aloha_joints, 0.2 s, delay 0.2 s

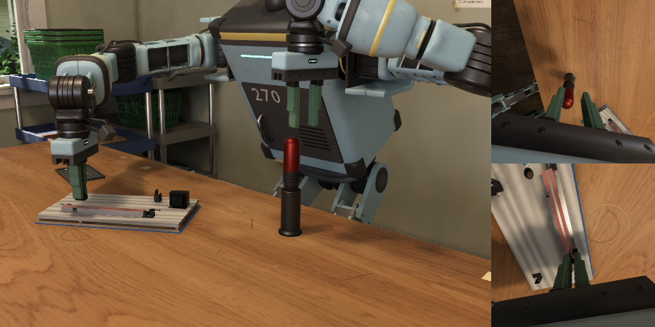R joints 116 14 -95 59 -90 83 -79, 636 -108 65, 0 0 -100, 83 56 0, 6. L joints 117 64 -65 125 -78 109 -48, 401 298 237, 0 0 -100, 94 -35 0, 30. Torso joints 366. Base. Camera 1149 876 409, -69 -67 -26, -70 72 0
[2.048, 1.123, -1.143, 2.181, -1.358, 1.896, -0.837, 0.27, 2.024, 0.245, -1.655, 1.030, -1.573, 1.449, -1.374, 0.06, 0.366, 0.000, 0.000, 0.000]

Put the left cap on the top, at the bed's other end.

[2.048, 1.129, -1.141, 2.185, -1.356, 1.895, -0.838, 0.27, 2.026, 0.246, -1.656, 1.038, -1.574, 1.450, -1.368, 0.04, 0.366, 0.029, -0.047, 0.000]
